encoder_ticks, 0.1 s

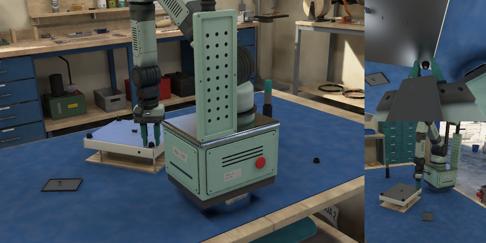R joints -24 36 -1 142 19 2 40, 267 86 107, 0 0 -100, -58 -82 0, 30. Camera -847 588 608, 82 -46 -34, -50 -86 -5
1773,2458,2038,3669,2261,2066,2504,30

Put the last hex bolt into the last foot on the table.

1743,2408,2010,3675,2253,2113,2501,30
